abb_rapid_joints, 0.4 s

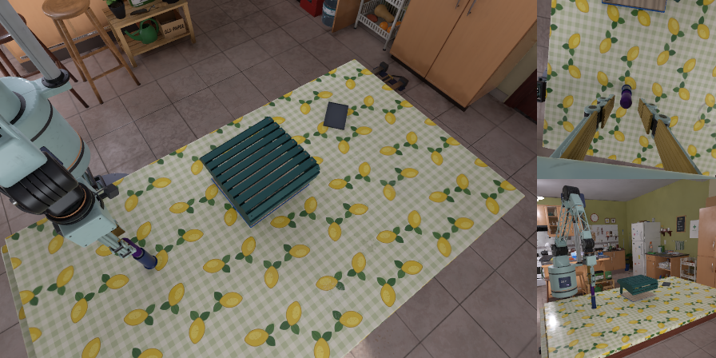R joints -15 35 125 1 20 101, 625 162 239, 0 1 -100, 100 6 0, 60. Torso joints 232. Base. Camera 1076 345 1050, -41 29 -87, 57 82 0
MoveAbsJ [-15.1,35.3,124.6,1.0,19.9,100.7], vmax, fine, tool0;
g_MoveTo 59.6;
Set_torso [231.6];
Set_base [0.0,0.0,0.0];

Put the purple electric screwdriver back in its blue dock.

MoveAbsJ [-15.1,31.4,123.1,0.7,26.1,101.0], vmax, fine, tool0;
